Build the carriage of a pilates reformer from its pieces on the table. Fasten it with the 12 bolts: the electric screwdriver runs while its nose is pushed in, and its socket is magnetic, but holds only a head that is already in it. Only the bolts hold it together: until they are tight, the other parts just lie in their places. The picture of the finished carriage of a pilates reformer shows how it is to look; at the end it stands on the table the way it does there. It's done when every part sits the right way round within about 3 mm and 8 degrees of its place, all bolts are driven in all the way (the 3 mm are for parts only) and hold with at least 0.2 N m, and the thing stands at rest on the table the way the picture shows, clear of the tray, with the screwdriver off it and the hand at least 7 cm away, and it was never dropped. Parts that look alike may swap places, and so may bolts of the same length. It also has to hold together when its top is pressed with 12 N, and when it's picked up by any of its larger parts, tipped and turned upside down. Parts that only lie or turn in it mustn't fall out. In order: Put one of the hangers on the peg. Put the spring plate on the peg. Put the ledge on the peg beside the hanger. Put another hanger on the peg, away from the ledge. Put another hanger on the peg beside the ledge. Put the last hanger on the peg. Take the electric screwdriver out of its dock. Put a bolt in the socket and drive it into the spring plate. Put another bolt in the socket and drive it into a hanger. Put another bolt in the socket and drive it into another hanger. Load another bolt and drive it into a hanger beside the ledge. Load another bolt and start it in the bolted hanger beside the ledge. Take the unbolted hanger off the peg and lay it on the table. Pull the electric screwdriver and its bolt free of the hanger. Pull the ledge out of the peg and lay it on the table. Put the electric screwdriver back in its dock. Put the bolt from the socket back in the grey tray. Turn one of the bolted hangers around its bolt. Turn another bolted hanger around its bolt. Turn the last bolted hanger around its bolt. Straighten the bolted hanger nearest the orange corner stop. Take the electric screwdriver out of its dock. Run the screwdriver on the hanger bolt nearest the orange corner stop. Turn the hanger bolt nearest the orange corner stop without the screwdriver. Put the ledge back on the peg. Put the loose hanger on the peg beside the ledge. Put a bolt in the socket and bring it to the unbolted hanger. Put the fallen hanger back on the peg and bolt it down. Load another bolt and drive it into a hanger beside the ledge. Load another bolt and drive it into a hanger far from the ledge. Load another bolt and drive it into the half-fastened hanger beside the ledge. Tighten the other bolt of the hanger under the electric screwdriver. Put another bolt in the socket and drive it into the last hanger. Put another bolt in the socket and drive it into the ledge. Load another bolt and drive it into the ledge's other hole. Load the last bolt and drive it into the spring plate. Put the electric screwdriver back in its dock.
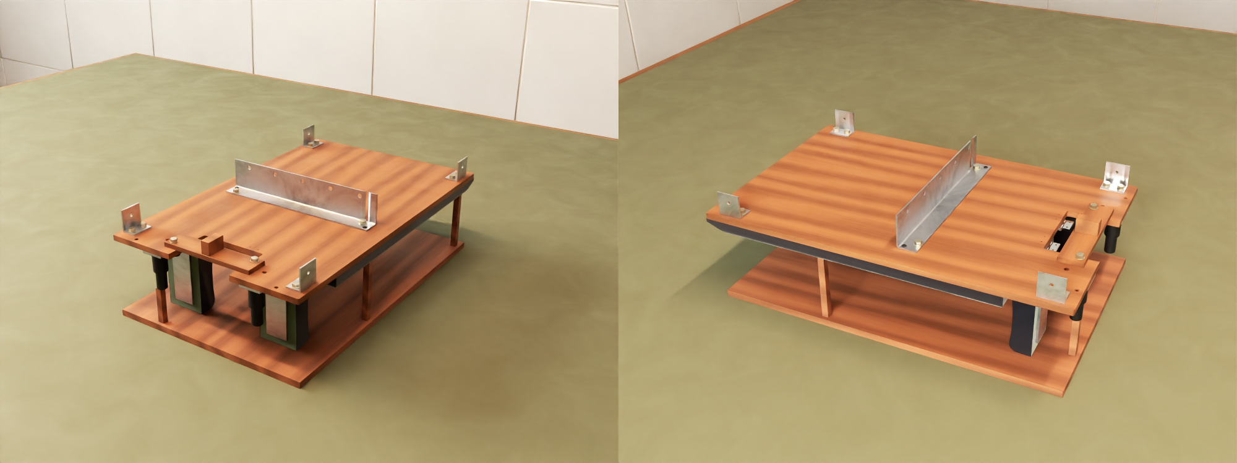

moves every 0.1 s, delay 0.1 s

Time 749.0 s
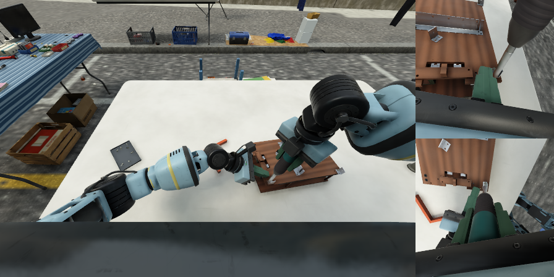C551 R557596308499600500549500413033e627557279 L556627313588547492491500400000e437601287

hold
hold
hold
hold
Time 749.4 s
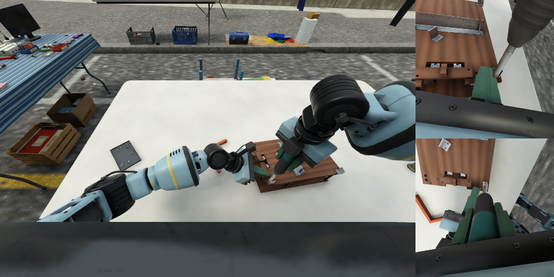C551 R557596308500600500549500413033e627557279 L556628313588547492491500400000e437601287

hold
hold
hold
hold
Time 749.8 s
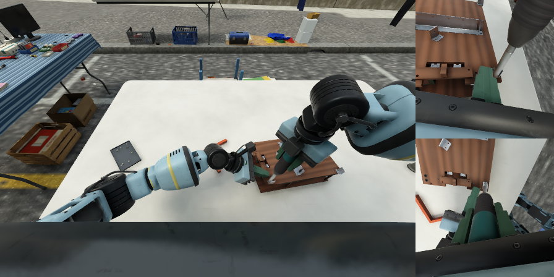C551 R557596308500600500549500413033e627557279 L556627313588547492491500400000e437601287

hold
hold
hold
hold
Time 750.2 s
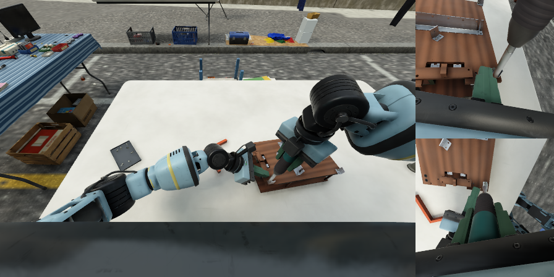C551 R557596308500600500549500413033e627557279 L556628313588547492491500400000e437601287

hold
hold
hold
hold
